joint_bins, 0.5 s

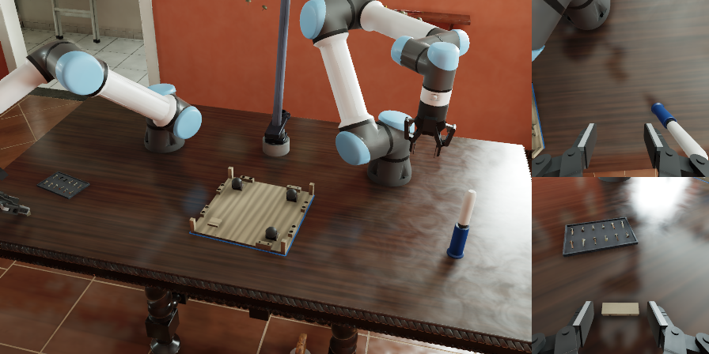R joints -37 51 63 66 96 -6, 588 -681 38, -65 36 -67, 48 88 0, 62. L joints -46 -35 124 89 90 -51, 329 504 276, 0 0 -100, 9 100 0, 56. Camera 1724 401 1075, -80 -20 -56, -25 97 1

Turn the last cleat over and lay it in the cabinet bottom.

125 78 204 226 121 120 186 128 128 128 128 128 128 166
